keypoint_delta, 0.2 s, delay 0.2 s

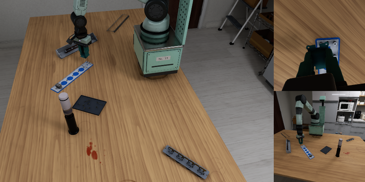R -304 787 1129, -1 100 3, 91 2 -42, 24. Camera 859, 1 70 72, 100 -2 0

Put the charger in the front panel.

R500522482520503489497499491
